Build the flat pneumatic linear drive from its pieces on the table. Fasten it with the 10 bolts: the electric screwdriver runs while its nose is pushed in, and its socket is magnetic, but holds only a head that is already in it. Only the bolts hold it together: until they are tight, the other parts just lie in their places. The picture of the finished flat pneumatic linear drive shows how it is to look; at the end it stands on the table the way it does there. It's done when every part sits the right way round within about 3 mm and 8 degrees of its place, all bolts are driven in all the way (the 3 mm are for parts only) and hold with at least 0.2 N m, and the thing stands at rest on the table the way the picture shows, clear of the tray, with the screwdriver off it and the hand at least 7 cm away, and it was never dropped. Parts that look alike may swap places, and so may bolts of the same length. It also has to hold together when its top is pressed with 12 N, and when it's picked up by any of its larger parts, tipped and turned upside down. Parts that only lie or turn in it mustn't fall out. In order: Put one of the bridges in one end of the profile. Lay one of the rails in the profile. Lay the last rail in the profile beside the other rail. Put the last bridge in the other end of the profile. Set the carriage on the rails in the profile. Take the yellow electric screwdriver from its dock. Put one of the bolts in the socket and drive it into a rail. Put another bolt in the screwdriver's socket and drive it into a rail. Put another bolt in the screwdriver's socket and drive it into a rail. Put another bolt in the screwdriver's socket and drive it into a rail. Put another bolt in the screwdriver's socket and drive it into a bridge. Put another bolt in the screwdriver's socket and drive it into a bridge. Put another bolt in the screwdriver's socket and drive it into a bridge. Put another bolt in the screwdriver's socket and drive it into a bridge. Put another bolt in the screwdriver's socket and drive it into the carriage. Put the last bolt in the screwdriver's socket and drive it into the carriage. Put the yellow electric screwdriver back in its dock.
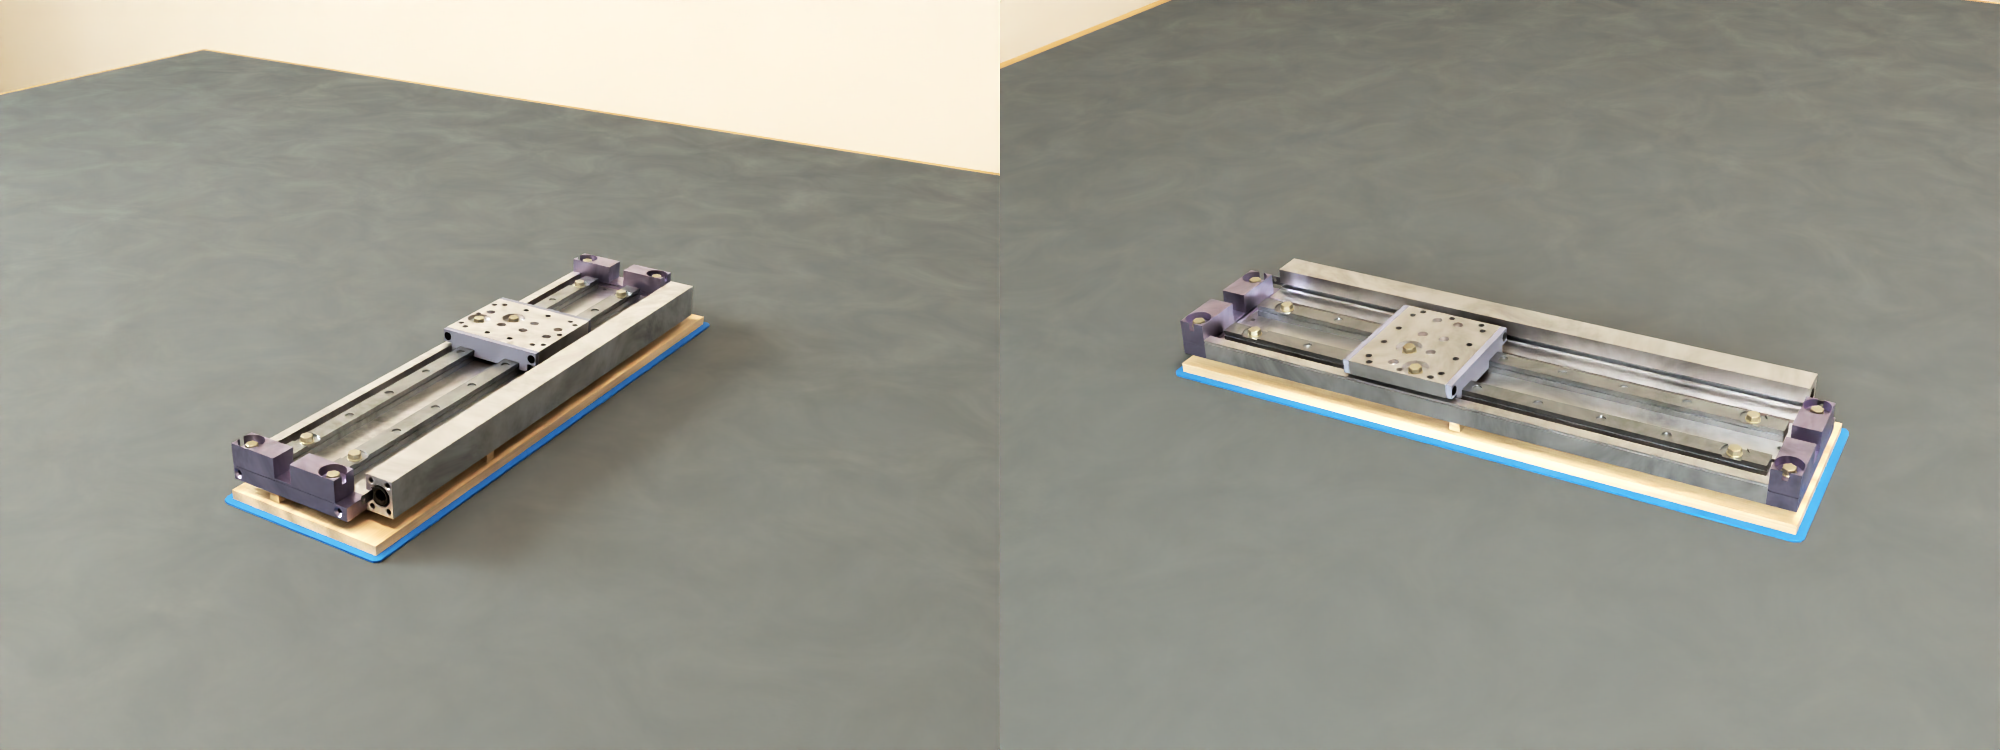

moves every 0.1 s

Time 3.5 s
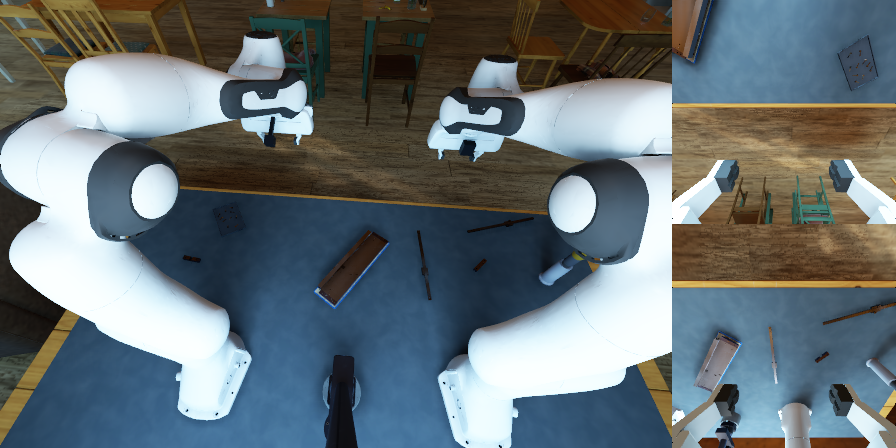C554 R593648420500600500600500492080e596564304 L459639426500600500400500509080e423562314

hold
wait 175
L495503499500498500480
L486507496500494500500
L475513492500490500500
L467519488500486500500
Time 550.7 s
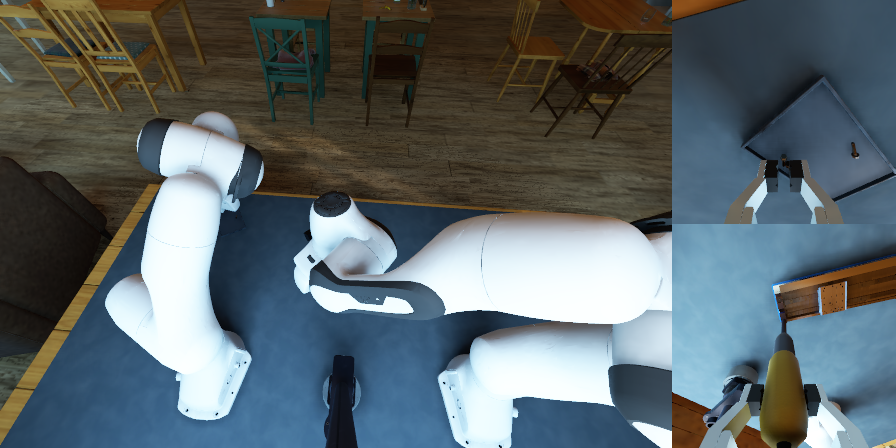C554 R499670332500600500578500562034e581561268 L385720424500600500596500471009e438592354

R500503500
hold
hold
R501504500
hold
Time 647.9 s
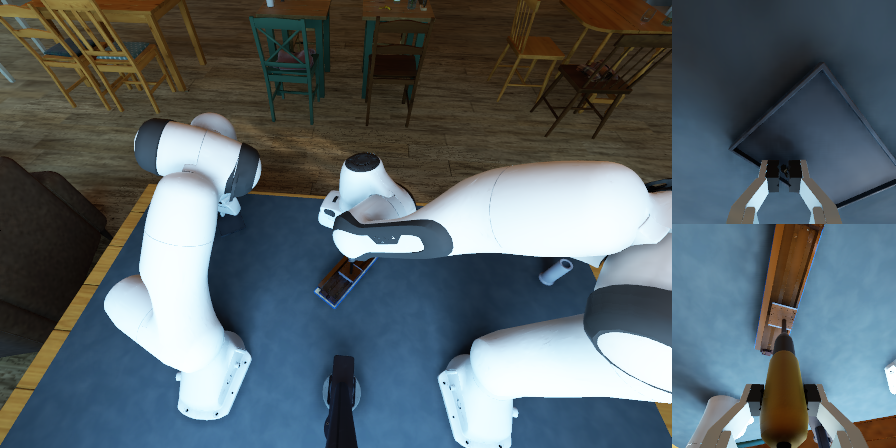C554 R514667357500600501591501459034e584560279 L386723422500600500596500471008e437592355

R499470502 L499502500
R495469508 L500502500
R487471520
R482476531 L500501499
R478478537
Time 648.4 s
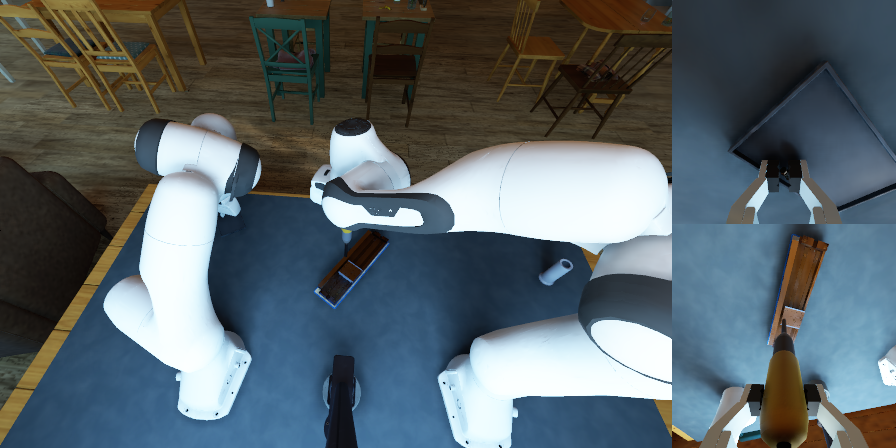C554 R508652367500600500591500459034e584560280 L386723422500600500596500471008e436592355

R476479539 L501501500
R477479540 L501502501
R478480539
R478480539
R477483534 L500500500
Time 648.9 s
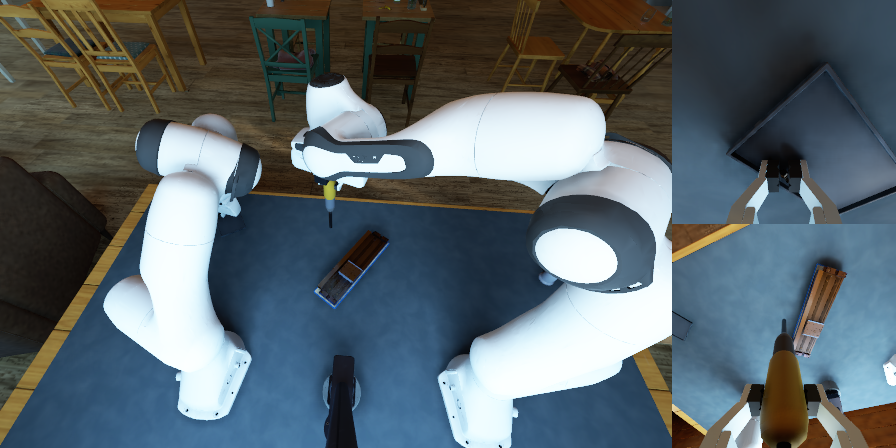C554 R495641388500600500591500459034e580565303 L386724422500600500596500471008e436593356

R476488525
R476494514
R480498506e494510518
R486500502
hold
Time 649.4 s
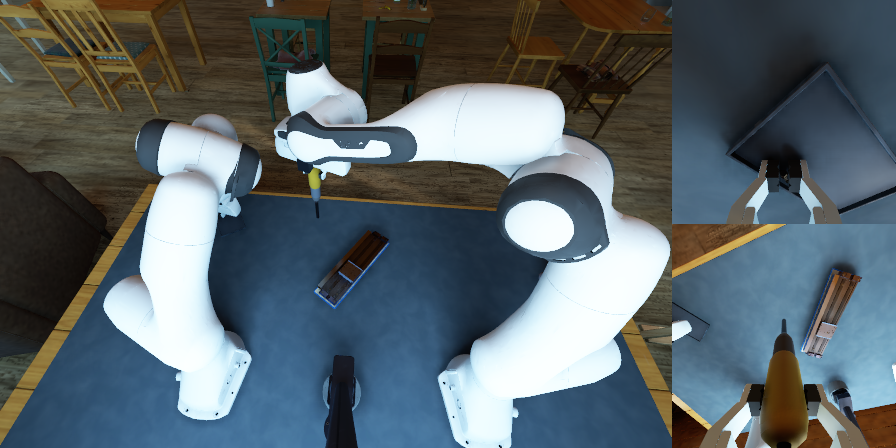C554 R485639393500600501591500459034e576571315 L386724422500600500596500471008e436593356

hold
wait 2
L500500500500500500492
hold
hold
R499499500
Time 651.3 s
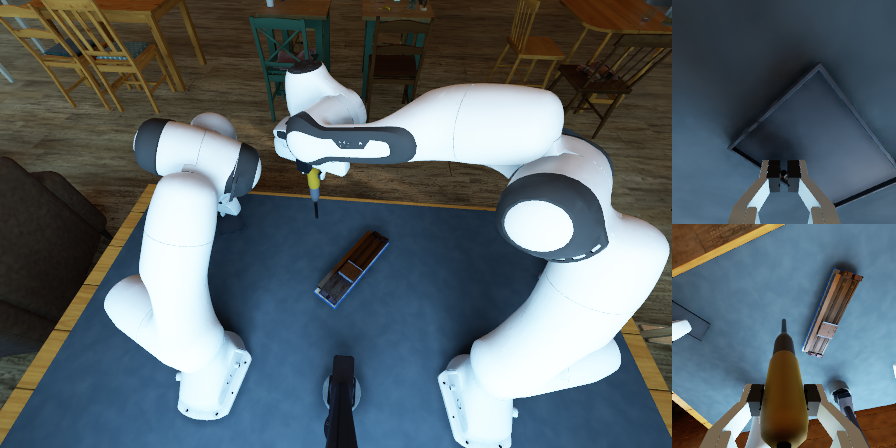C554 R485639393500600500591501459034e576571315 L386722422500600500596500471006e437591355

L503493502500519501500
L505497503500527500500
L506499504500529500500
L506500504500529500500
L507500504500529500500
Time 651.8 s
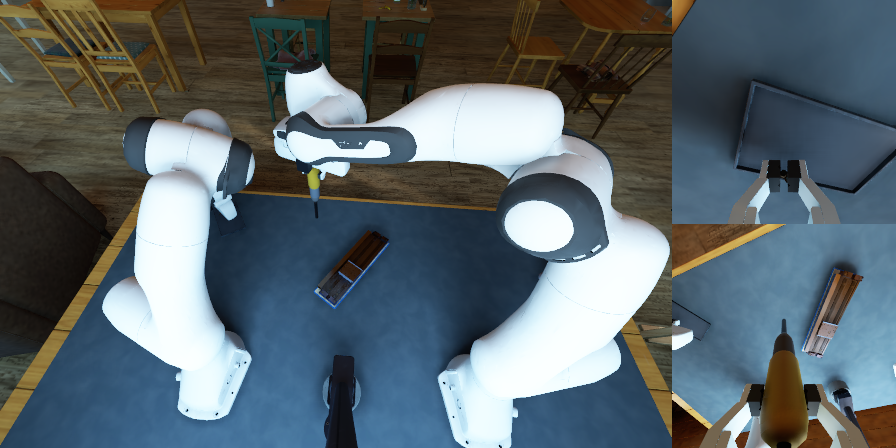C554 R485639393500600501591501459034e576571315 L389720423500600500568500426006e434589353

L507500503500528500500
L506501503500526500500
L503504502500518500500
L501508501500508500500
L500508500
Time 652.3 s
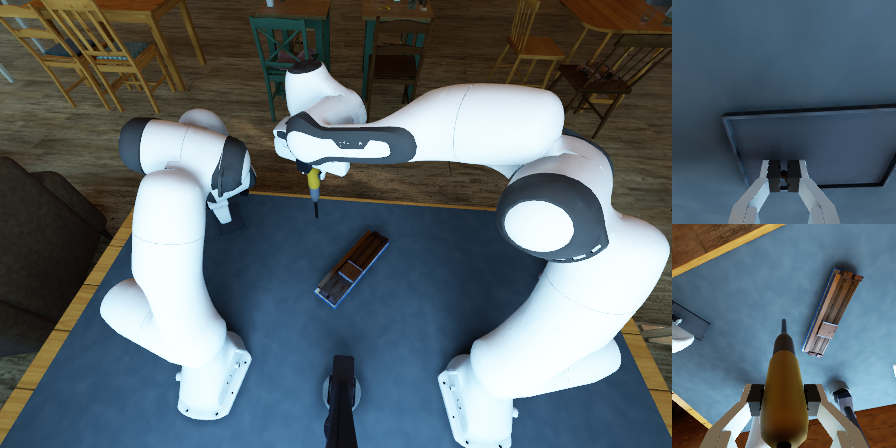C554 R485639393500600501591501459034e576571315 L391722425500600500540500408006e432589354

L500505500
L500502501
L500502500
L500502500500501500500e503502501
hold
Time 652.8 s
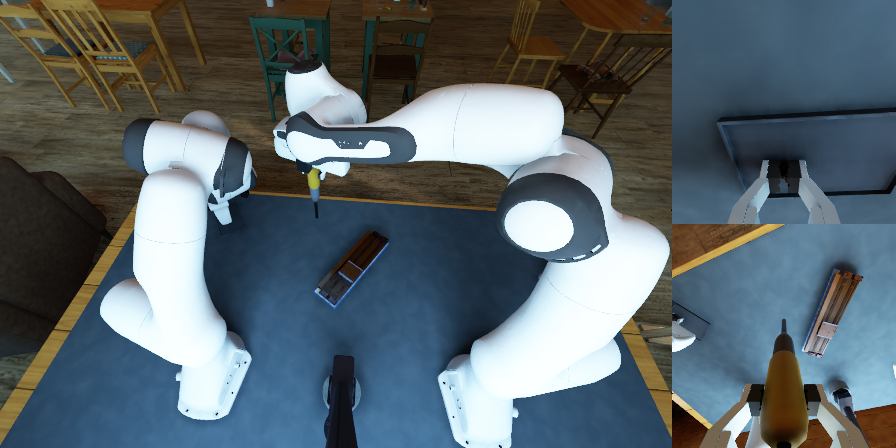C554 R485639393500600501591501459034e576571315 L391724425500600500539500408006e432590355

L500500500500500500515
L500500500500500500505
L500500500
hold
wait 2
L500497499500499500500
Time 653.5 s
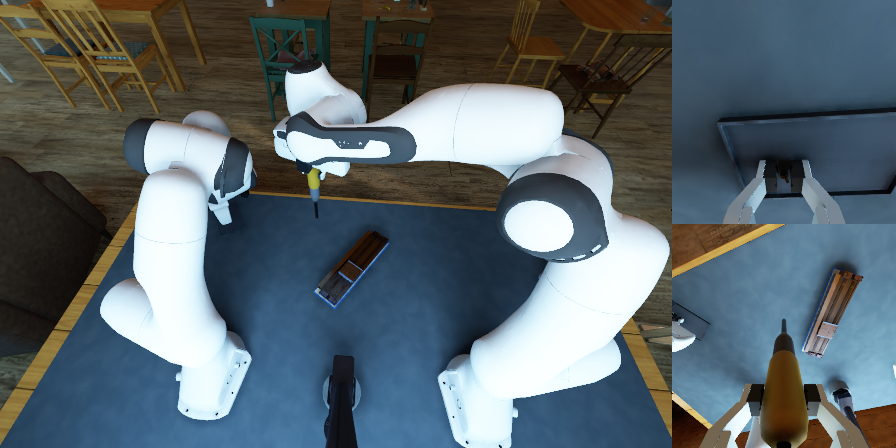C554 R485639393500600501591501459034e576571315 L391724425500600500539500408011e432590355

L499491499500498500500
L495489498500494500500
L490492495500487500500
L489497493500484500500
L492498495500486500500
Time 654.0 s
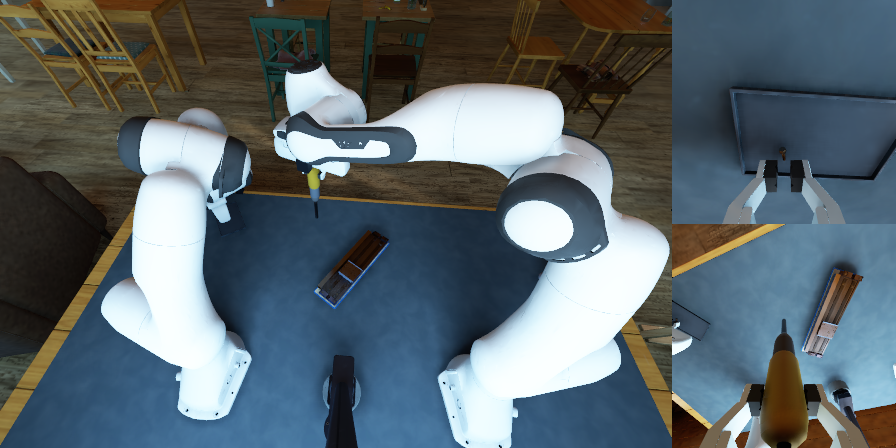C554 R485639393500600500591501459034e576571315 L388720423500600500554500416011e432588353

L495499497500491500500
hold
hold
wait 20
L500500500500500500497
L500503499500499500505
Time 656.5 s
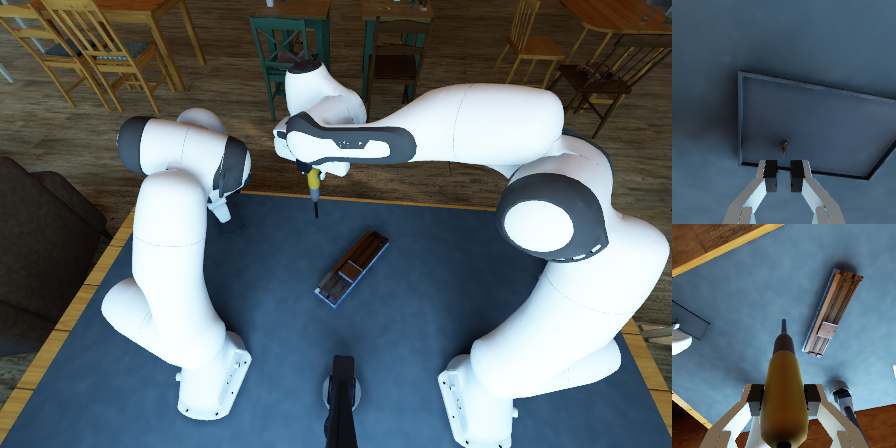C554 R485639393500600501591501459034e576571315 L387720422500600500560500420011e432588353

L500506499500498500500
L500506499500498500500
L500504500
L500503501
L500503500
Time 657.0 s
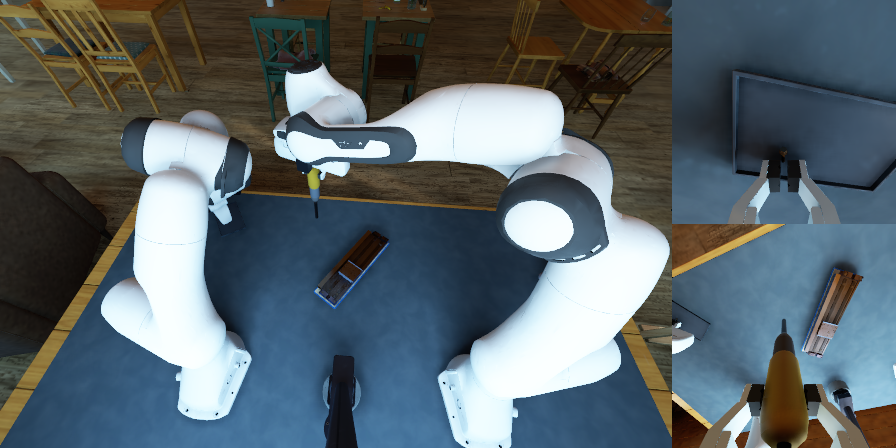C554 R485639393500600501591501459034e576571315 L387723422500600500562500422006e432590354

L500502500
L500502500
L500502500
L499502500
hold
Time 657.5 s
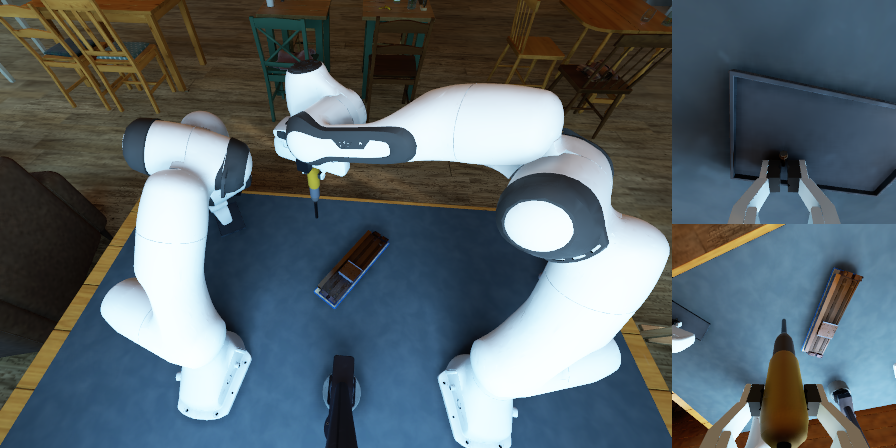C554 R485639393500600501591501459034e576571315 L387724422500600500562500422006e432590355

hold
L501500500500500500494
hold
hold
hold
hold
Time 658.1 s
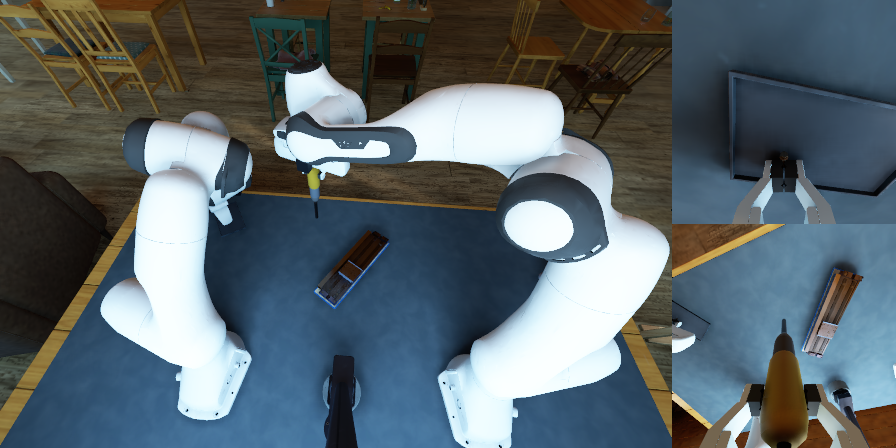C554 R485639393500600501591501459034e576571315 L387724422500600500562500422001e432590355

hold
hold
hold
hold
hold
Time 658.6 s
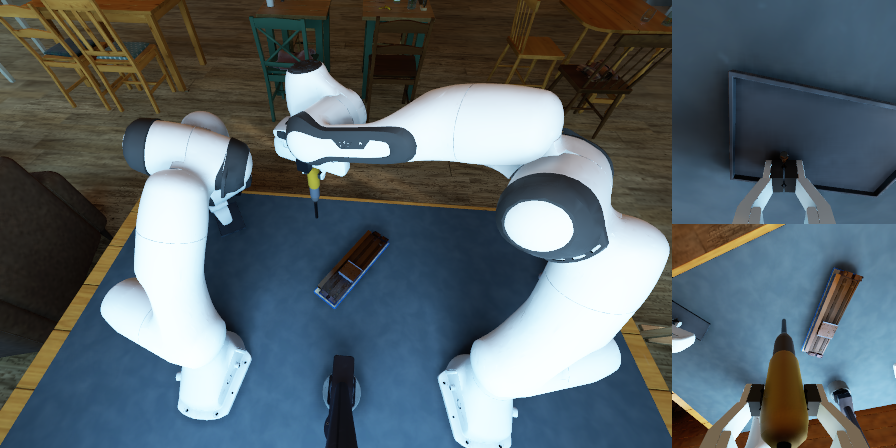C554 R485639393500600501591501459034e576571315 L387724422500600500562500422001e432590355

hold
hold
hold
L500497500
L501488500
L504479499500500499500
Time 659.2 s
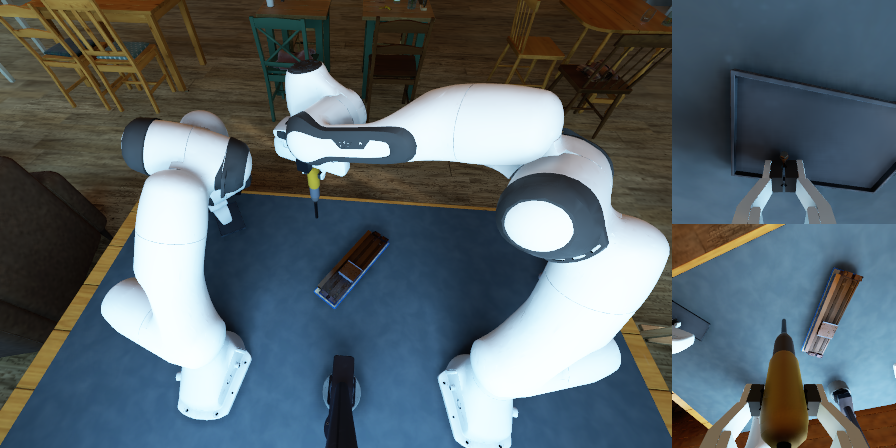C554 R485639393500600500591501459034e576571315 L387722422500600500562500422002e432589354

L512474496499502495500
L522476491499506490500
L534481488499509483500
L544488485500511478500
L549490483501512475500
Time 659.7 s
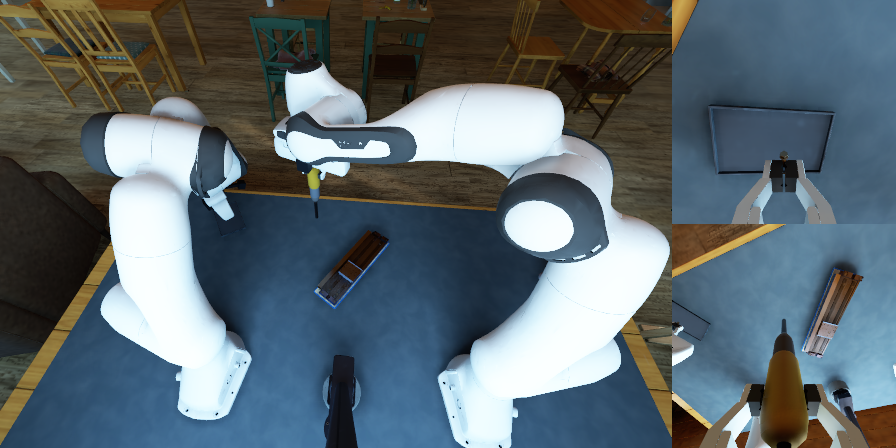C554 R485639393500600501591501459034e576571315 L398712418518598499553489416002e427578344

L551489483502512475500
L550489484502511475500
L550489485503511475500
L550489485504510474500
L550488485506509474500
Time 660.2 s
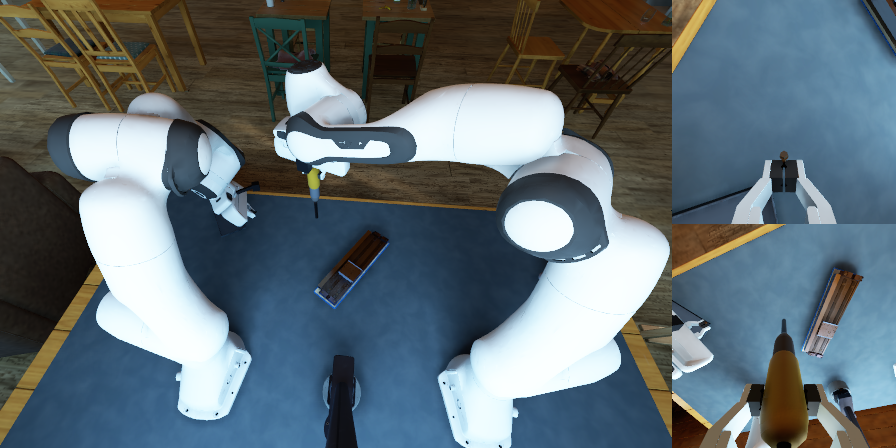C554 R485639393500600501591501459034e576571315 L426706409558581495525477406002e422574339

L550487484507509474500
L551486483507508475500e502502502
L552488483507507475500
L551490482508506474500
L550491482509505474500
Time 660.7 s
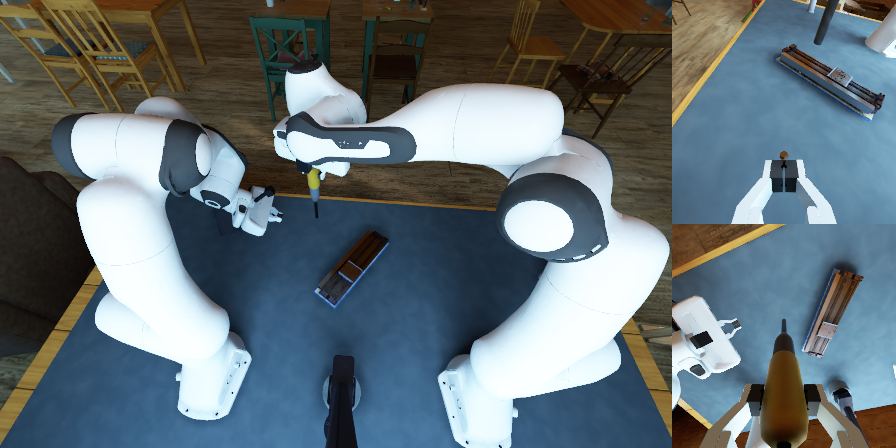C554 R485639393500600501591501459034e576571315 L456699399589545493499486401002e422575340

L547492485509504475500
L543493489507503479500
L538495491505501484500
L533496493503500491500
L528498495
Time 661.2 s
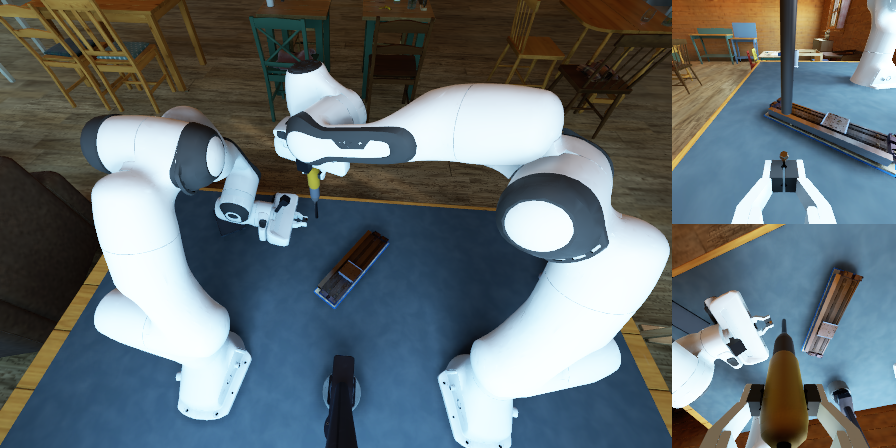C554 R485639393500600501591501459034e576571315 L478695393599515492492500400002e425579346

L522499497
L516500498
L508500500
L502500500
hold
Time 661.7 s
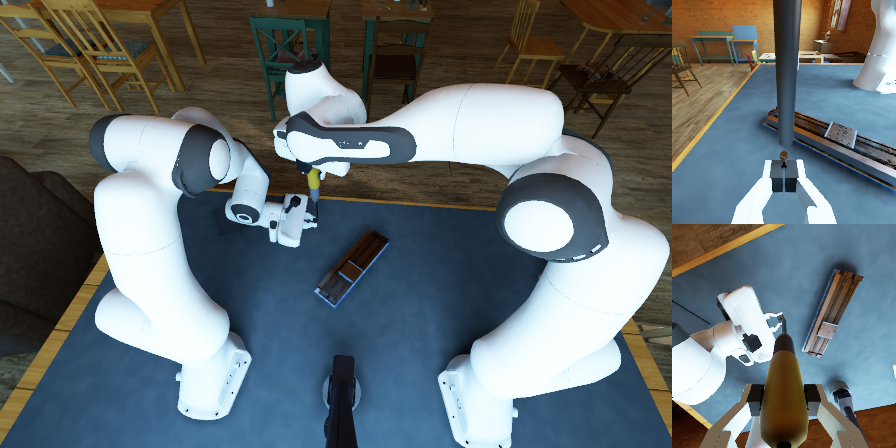C554 R485639393500600501591501459034e576571315 L485695393599515492492500400002e428579345

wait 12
L500499500
L501497500
L501495500
L501495499
L500495499
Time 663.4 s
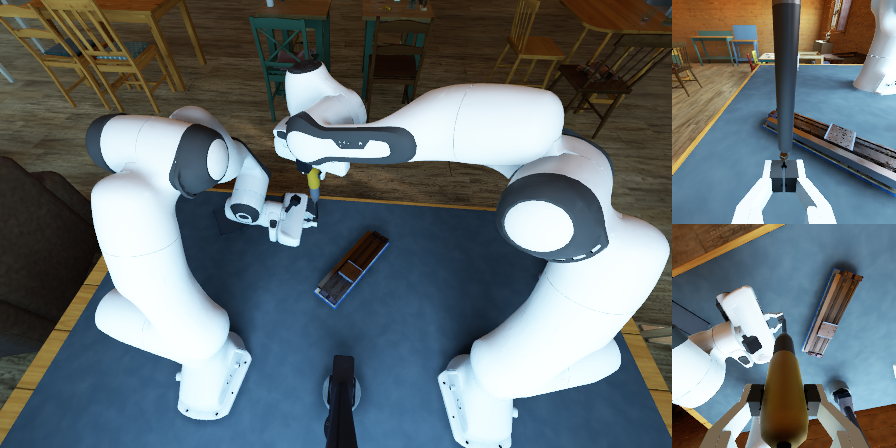C554 R485639393500600501591501459034e576571315 L485693393599515492492500400002e427578344

L500496500
L500497500
hold
L500499500
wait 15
L500499500
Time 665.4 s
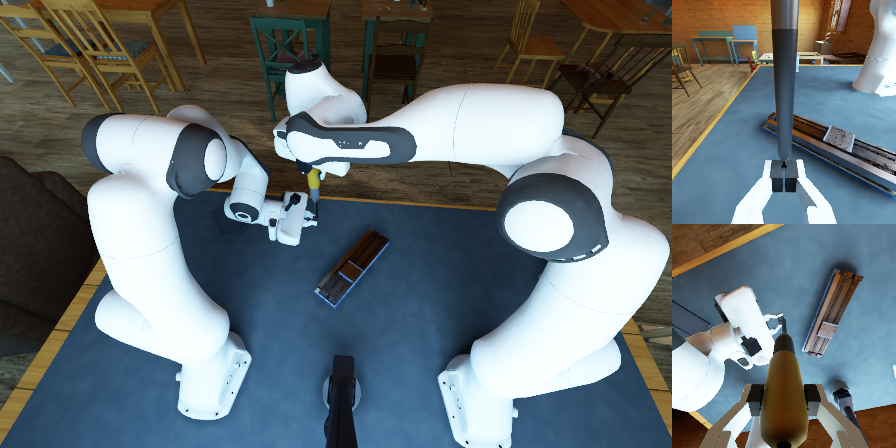C554 R485639393500600501591501459034e576571315 L485692393599515492492500400002e427577343

hold
hold
L499499500
L500499499
L501499499
hold
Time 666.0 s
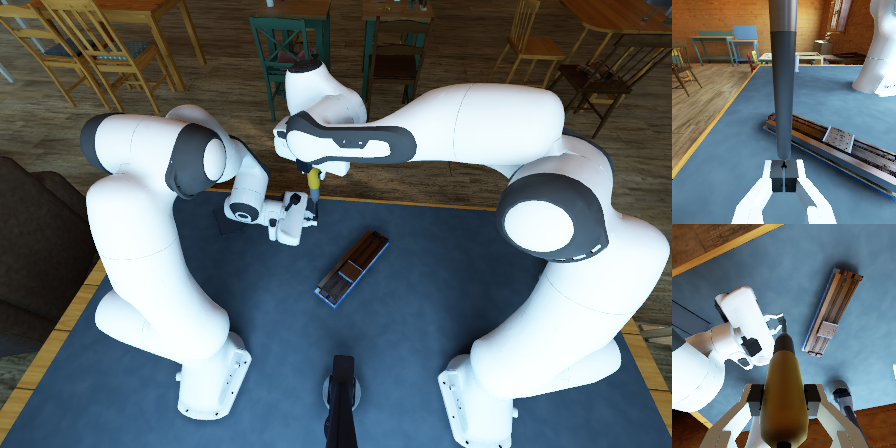C554 R485639393500600500591500459034e576571315 L485691392599515492492500400002e427577342

L501499501
hold
R500500500500498500500 L500499500
R500500500500491500500 L500499499
R500500500500484500500
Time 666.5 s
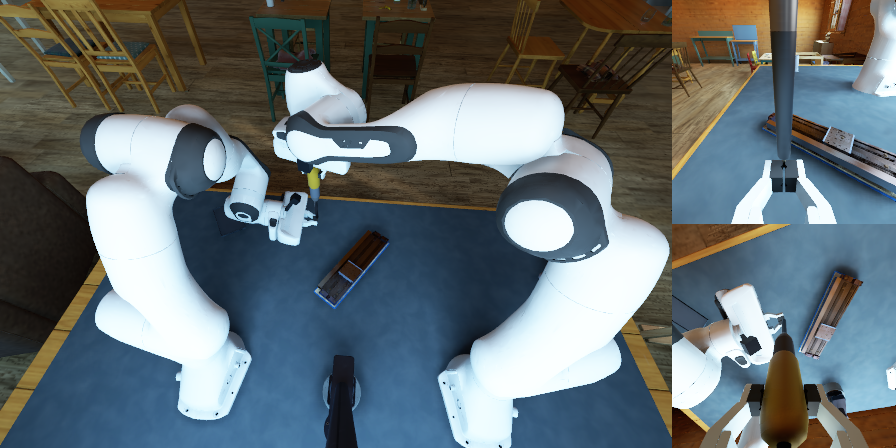C554 R485639393500600500595500468034e576571316 L485691392599515492492500400002e427577342

R500500500500481500500
R499500500500482500500 L500499500
R499499500500482500500
R500499500500481500500
R500499500500481500500
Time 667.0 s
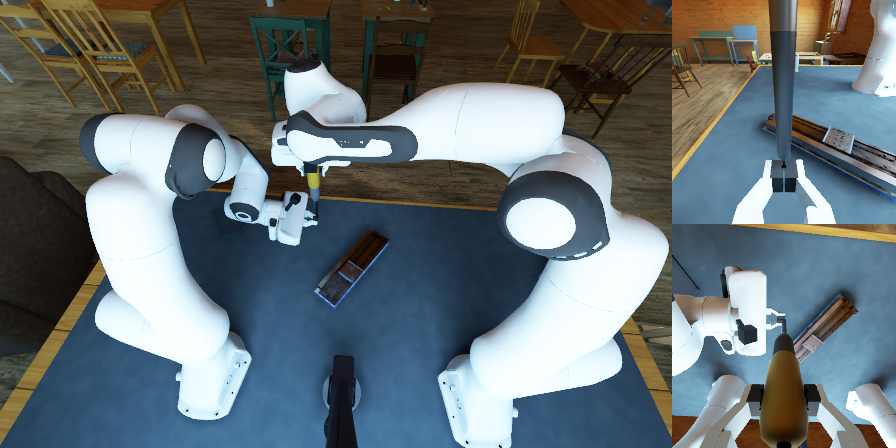C554 R485639393500600500600500504034e577572316 L485691392599515492492500400001e427577342

R500499500500482500500
R500499500500482500500
R501499500500481500500
R500500500500481500500
R500500500500482500500
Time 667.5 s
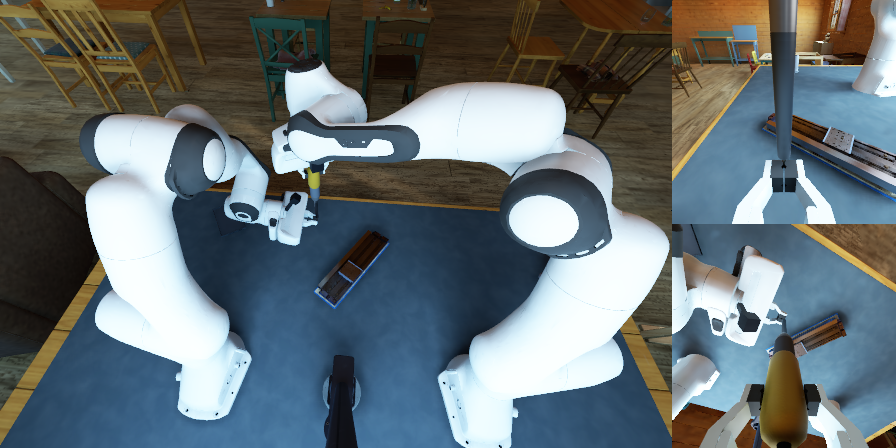C554 R485639393499600500594501535034e578572317 L485691392599515492492500400001e427577342

R500500500500482500500
R500500500500482500500
R500500500500482499500
R500499500500484499500
R501499501500493500500
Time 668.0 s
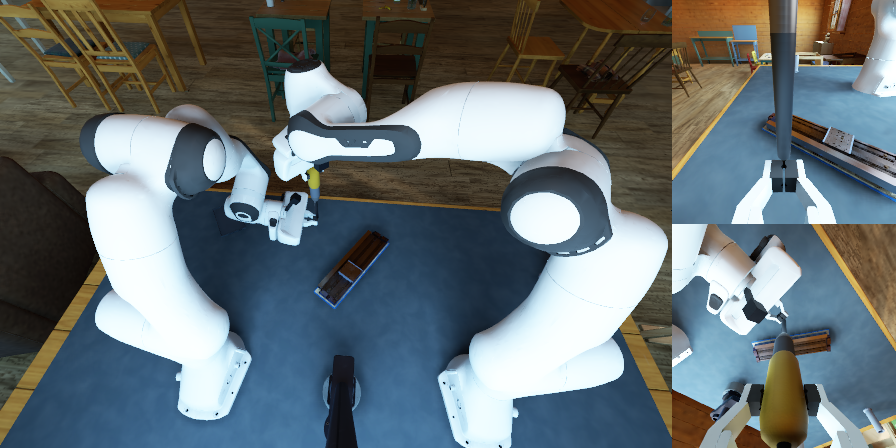C554 R485639393499600500575501566034e578572318 L486691392599515492492500400002e427577342

R501500501500502500500
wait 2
R500499500
L500499500
hold
L500500500
L500501500
R500500500500503500500
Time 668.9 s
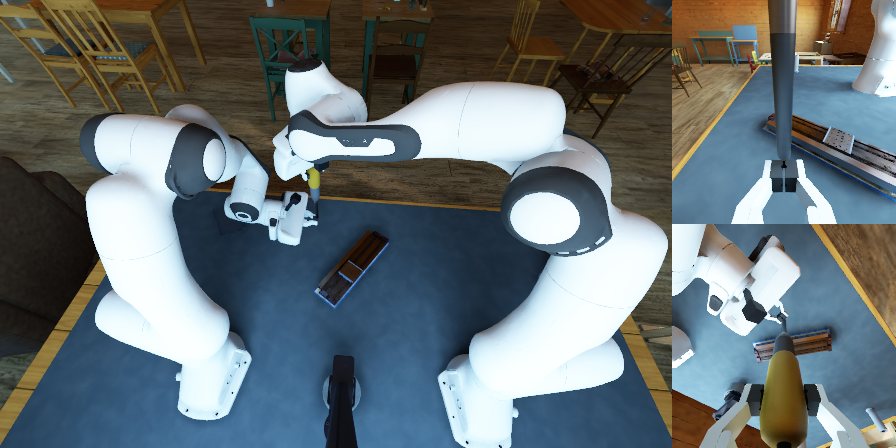C554 R485639393499600500577501563034e578572318 L486691392599515492492500400002e427577342

R501500500500507500500 L500501500
R501499500500512499500
R500499500500516499500
R500499500500517499500
R500499499500517500500
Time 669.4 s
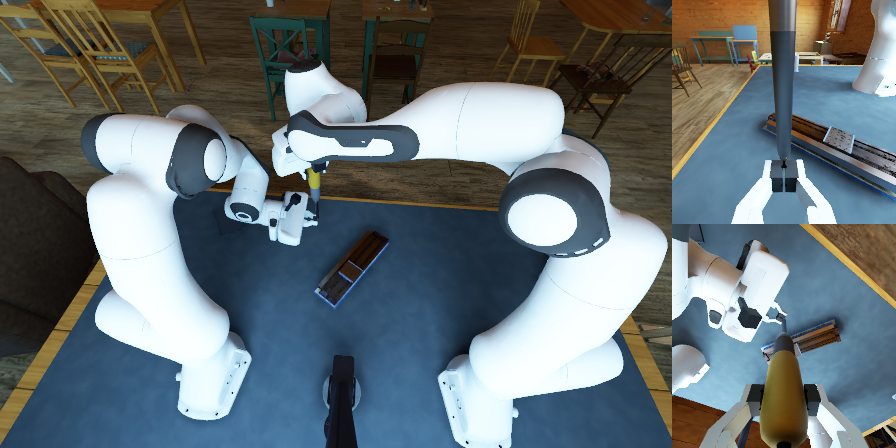C554 R485639393500600500590500543034e577572317 L486691392599515492492500400002e427577342

R500499499500512500500
R499499499500505500500
hold
hold
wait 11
L500501500
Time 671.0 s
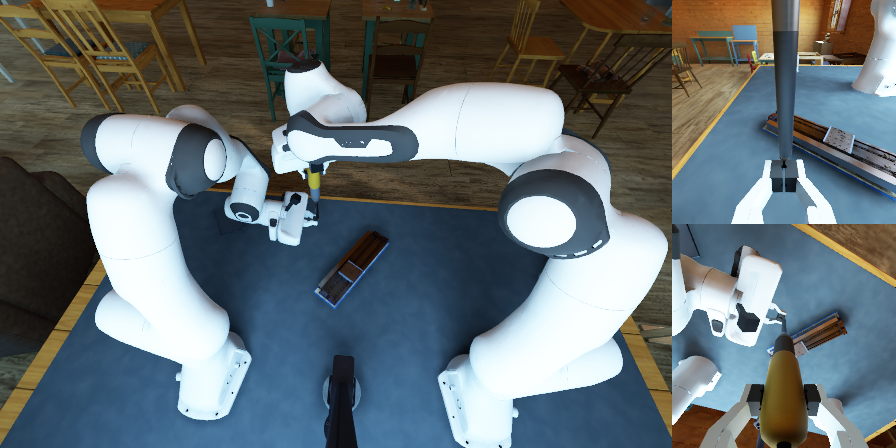C554 R485639393500600500594500533034e577572317 L486691392599515492492500400002e427577342

L500503501
L500506500
L500508500
L499509500
L499508500
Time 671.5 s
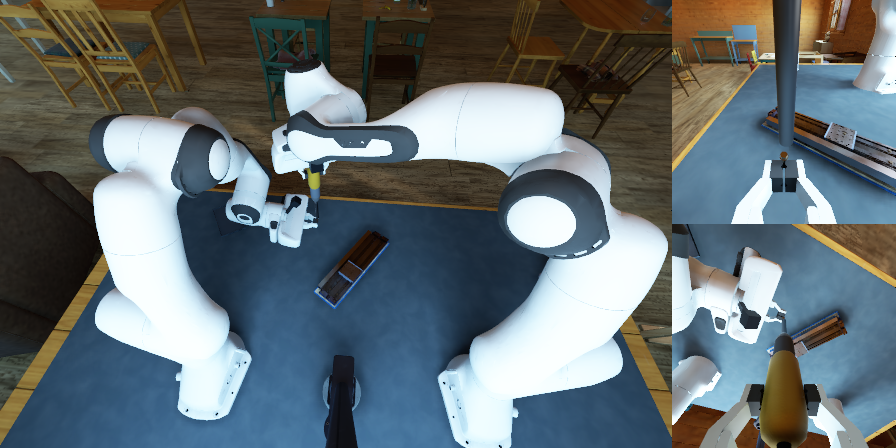C554 R485639393500600500594500533034e577572317 L485695392599515492492500400002e428579345

L500505500
hold
L500500501
hold
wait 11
L500499499
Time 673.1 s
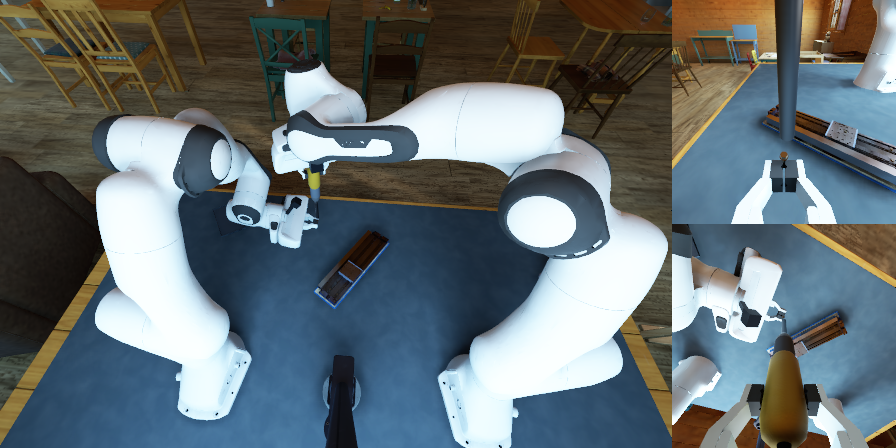C554 R485639393500600500594500533034e577572317 L485696393599515492492500400002e428580346

L501495498
L502492498
L501492499
L500493500
L500494500
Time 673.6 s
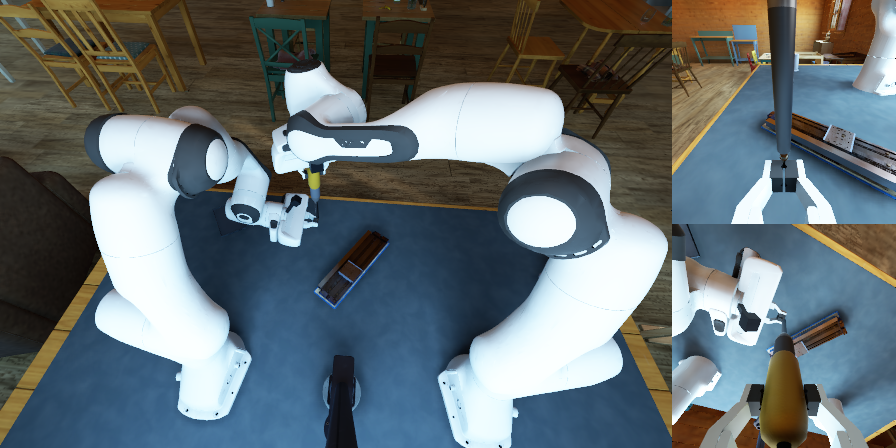C554 R485639393500600500594500533034e577572317 L486693392599515492492500400002e427578343

L500496500
hold
hold
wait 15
L500499500
L500498500
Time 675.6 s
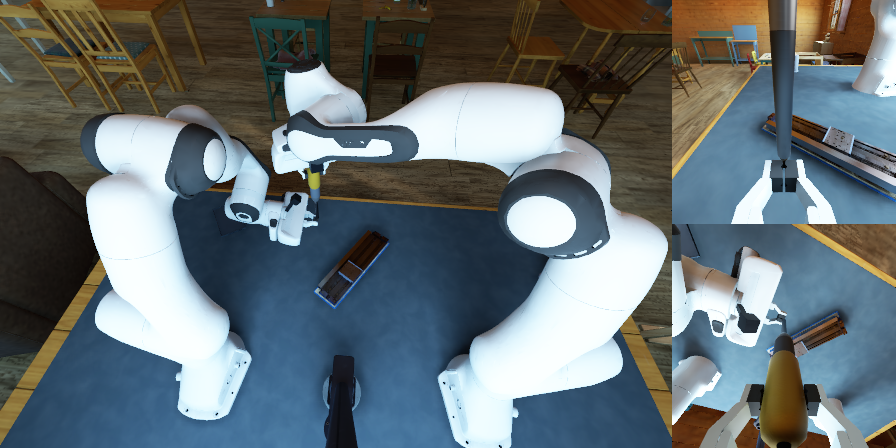C554 R485639393500600500594500533034e577572317 L486691392599515492492500400002e427577342

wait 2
L500499500
L500499499
hold
L501499500
L500499501
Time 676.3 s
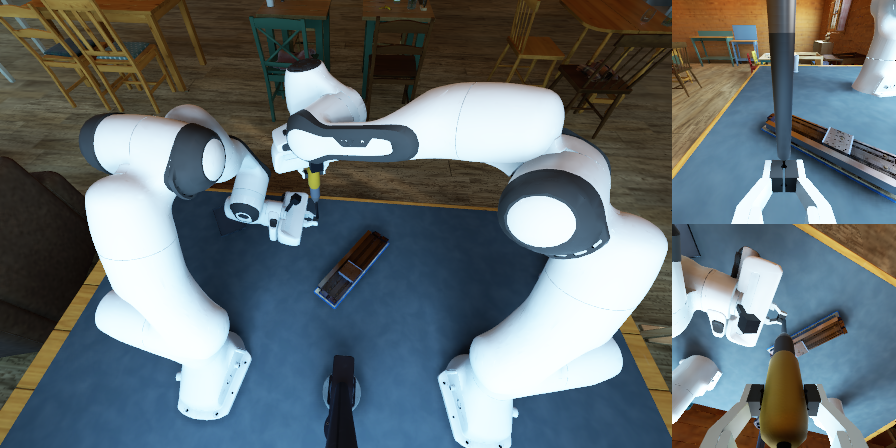C554 R485639393500600499594500533034e577572317 L486691392599515492492500400002e427577342

R500500500501501500500
R500500500501506501500
R500500501500511500500
R500499501500513500500
R500499500500513500500
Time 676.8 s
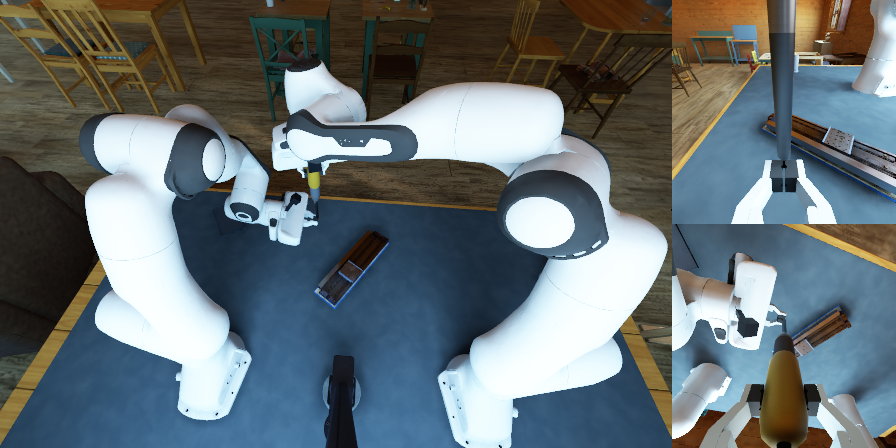C554 R485639393500600500598500520034e577572317 L486691392599515492492500400002e427577342

R500499499501514500500
R500499499501514500500
R500499500500513500500
R500500500500513500500
R500500500500513500500
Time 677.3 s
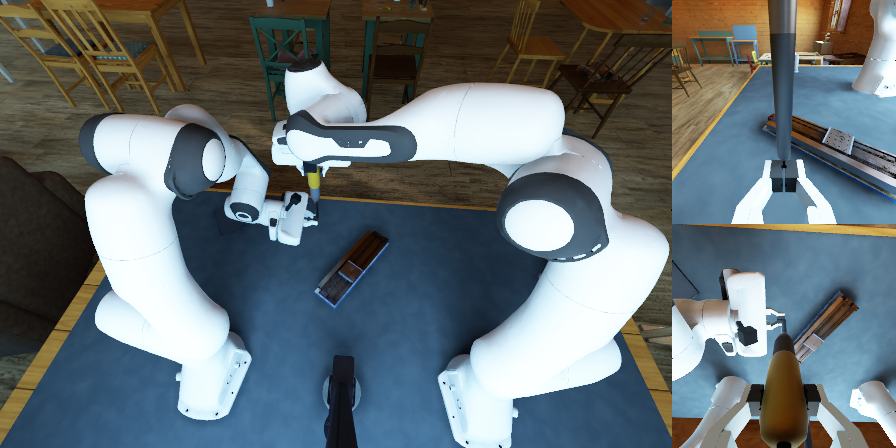C554 R485639393500600500600500493034e576571315 L486691392599515492492500400002e427577342

R500499500500514500500
R501500501500514501500
R500500500500513500500
R499498500500513500500
R500499501500513500500
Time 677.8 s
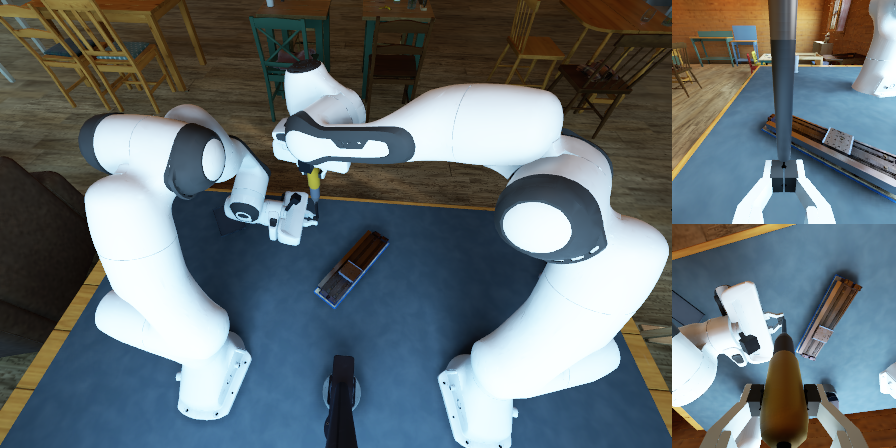C554 R485639393500600500596500470034e576571315 L486691392599515492492500400001e427577342

R500499501500513501500
R499499500501513500500
R499498500501513500500
R500498500501514501500
R501498501501514501500
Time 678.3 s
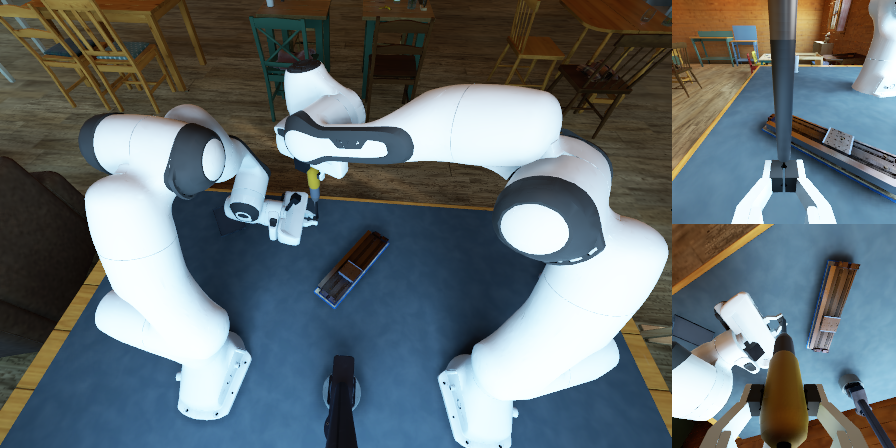C554 R485639393500600500583500445034e575571314 L486691392599515492492500400002e427577342

R500498500501513500500
R500498499501513500500
R500498500501513501500
R500499500501506500500 L500500499
R499499500500498500500 L500499499
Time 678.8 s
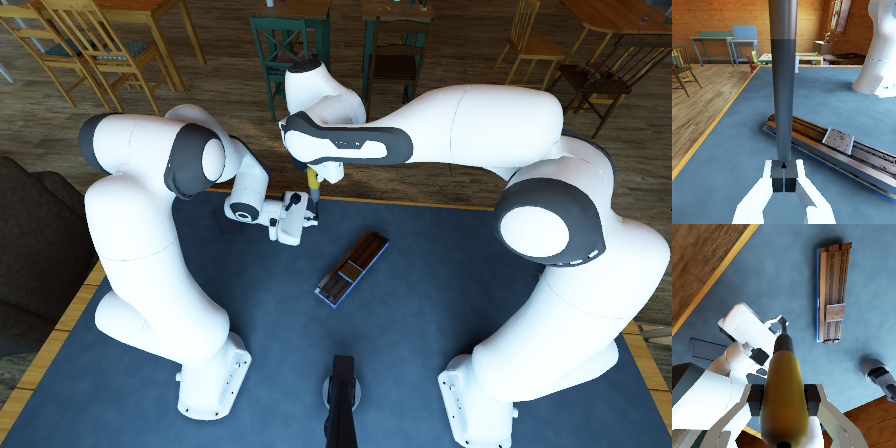C554 R485639393500600500570500428034e575571314 L486691392599515492492500400001e427576342

R500499501501496500500
hold
hold
L501500500
hold
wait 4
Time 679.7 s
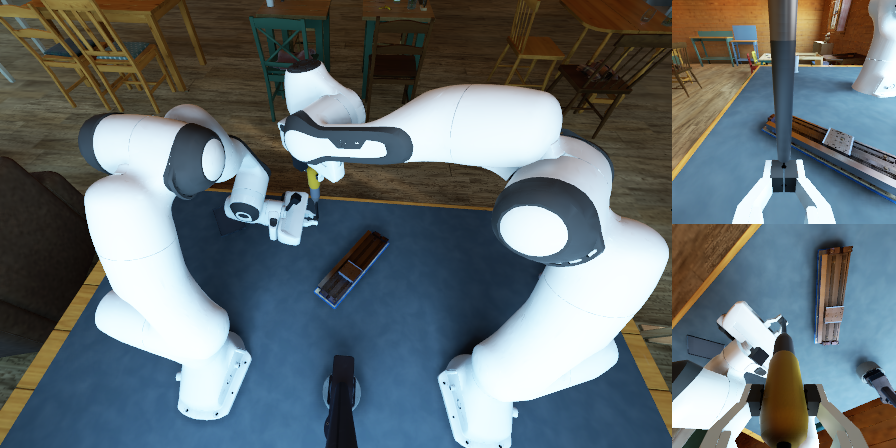C554 R485639393501600500572500431034e575571314 L486691392599515492492500400001e427576342

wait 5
L500500500500500500514
L500500500500500500508
hold
hold
hold
